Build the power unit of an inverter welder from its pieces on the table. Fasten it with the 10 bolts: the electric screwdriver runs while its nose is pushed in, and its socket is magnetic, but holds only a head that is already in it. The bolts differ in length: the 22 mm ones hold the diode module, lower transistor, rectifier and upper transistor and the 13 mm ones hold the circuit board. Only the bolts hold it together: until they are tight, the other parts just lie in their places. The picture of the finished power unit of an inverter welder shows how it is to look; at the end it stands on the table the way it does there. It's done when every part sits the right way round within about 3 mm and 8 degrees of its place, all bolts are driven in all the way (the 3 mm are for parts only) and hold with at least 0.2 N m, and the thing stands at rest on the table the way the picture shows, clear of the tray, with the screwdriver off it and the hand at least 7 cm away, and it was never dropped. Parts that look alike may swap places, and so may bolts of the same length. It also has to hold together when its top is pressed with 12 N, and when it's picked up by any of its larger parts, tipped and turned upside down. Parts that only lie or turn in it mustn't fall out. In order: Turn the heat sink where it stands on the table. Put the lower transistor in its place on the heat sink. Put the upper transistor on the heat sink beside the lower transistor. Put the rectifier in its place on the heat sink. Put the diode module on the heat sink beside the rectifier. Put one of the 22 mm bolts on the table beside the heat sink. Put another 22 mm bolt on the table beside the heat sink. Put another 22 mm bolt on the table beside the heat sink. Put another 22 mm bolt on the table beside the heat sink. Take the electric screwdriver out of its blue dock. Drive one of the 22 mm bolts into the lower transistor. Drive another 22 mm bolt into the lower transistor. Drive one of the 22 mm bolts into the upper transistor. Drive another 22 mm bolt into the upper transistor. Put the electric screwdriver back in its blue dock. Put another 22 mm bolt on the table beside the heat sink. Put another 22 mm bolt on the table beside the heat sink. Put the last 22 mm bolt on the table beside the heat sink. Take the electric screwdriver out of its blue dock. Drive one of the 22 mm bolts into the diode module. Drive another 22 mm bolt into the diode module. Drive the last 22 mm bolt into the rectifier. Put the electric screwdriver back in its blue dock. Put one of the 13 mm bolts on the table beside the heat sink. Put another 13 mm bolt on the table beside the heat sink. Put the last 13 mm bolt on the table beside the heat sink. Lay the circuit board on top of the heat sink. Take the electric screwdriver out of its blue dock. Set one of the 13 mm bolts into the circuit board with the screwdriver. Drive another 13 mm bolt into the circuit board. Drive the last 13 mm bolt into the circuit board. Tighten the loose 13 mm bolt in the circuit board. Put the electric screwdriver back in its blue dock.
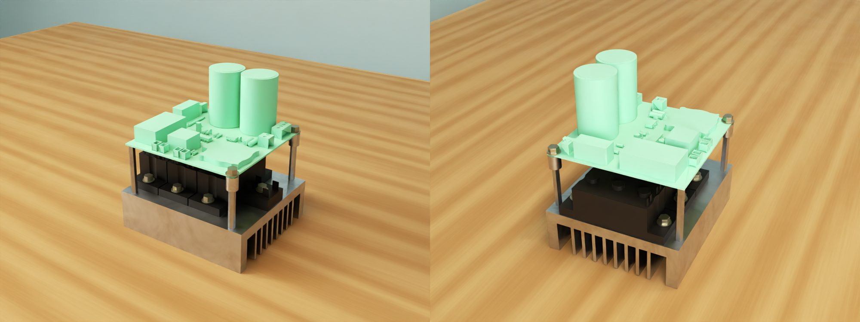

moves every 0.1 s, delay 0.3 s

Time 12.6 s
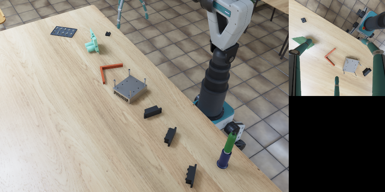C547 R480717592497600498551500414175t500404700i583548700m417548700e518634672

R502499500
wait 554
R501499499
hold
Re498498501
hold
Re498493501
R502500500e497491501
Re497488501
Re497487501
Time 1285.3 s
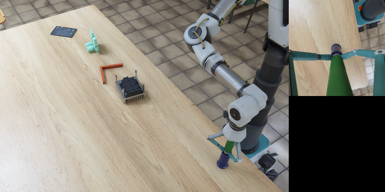C547 R586771419501600500596499472020t500483665i515508665m487508665e557685502

hold
R502500499t500511495i482490490m516493488
Rt500505498i492495497m507497496
Rt500499500i500500501m500500501
Rm499501500
Rt500499500i501501500m498501500
Rt500499499i501501499m498501499
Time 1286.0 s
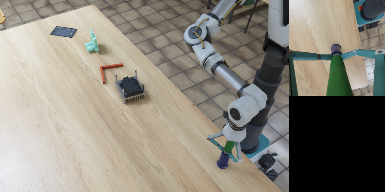C547 R586771419501600500596499472020t500483665i515508665m487508665e557685502

Rt500499499i501501499
hold
Rt500499499i501501500m499501500
Rt500495501i504503501m494503501
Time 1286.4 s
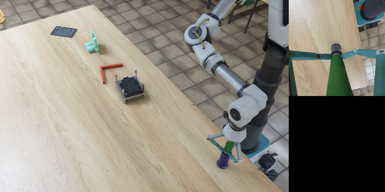C547 R586771418501600500596499472025t500480666i517509666m485509665e557685502

Rt500493501i504503501
Rt500495502i504502501m495503502
Ri503502501m496502501
Rt500497501i504503501m495503501
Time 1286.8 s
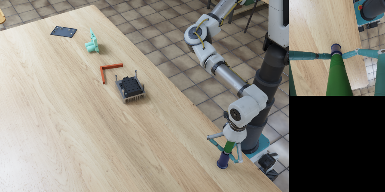C547 R587771418501600500596499472034t500476666i520511666m481511666e557685502

hold
hold
hold
R501500500
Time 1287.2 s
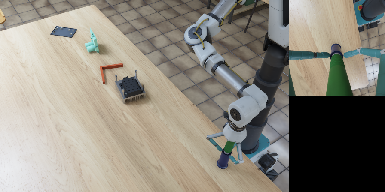C547 R586771418501600500596499472045t500471667i525514667m475515667e557685502

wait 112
R501498500
R501494500
R501488500
R502477500
R502466500
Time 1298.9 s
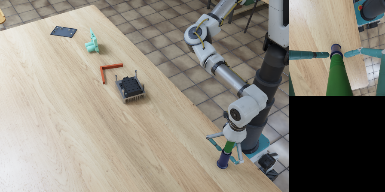C547 R586771418501600500596499472048t500470667i526515667m474515667e557685502

R502456500
R502449499
R502446500
R501444499
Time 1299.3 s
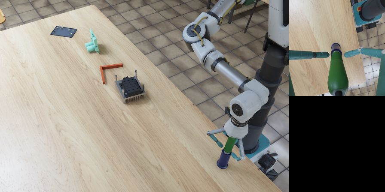C547 R586763418501600500596499472048t500470667i526515667m474515667e555683502

R501445500e490473493
R501446500
R502450499
R502456499e492471492
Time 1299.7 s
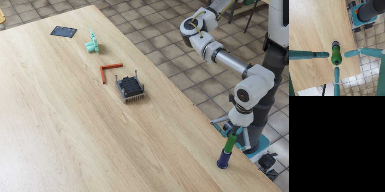C547 R587745418501600500596499472048t500470667i526515667m474515667e552676501

R502466499e492471494
R501476499
R501487500e496484498
hold
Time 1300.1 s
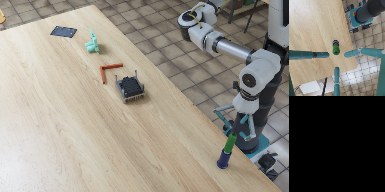C547 R587729418501600500596499472048t500470667i526515667m474515667e549667499

hold
hold
hold
hold
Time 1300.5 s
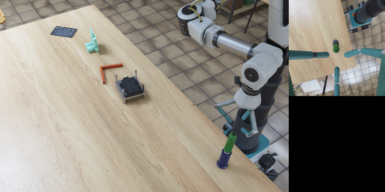C547 R587725418501600500596499472048t500470667i526515667m474515667e547661498

Rt500498503i502501503m498501503
Rt500484516i513507516m488507516
Rt500461528i532518528m468518528
Rt500449526i547527526m454526526
Rt500462513i539523513m461522513
Rt500483504i521512503m478512503
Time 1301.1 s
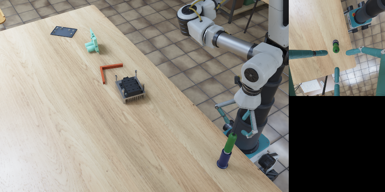C547 R587725418501600500596499472071t500457680i536521680m464521680e547660498

Rt500490500m493504500
Ri501501500
hold
hold
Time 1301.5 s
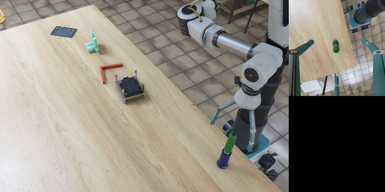C547 R587725418501600500596499472175t500410701i583548700m417548700e547660498

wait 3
R501499500500501500500
R499499502500503500500
R496499504500506500500
R492499508501512500500
R487499512501518501500t500502501i498498501m502499501
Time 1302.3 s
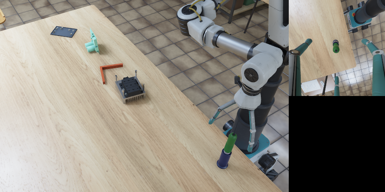C547 R586725418501600500596499471175t500404700i583548700m417548700e547660498

R481500516501526501500t500507502i492495503m508495503
R476501519501532501500t500514503i482489505m518490505
R472501522501537501500t500526505i466480506m534480506e480496528
R470500524501539502500t500525504i468481504m533481504e478490530
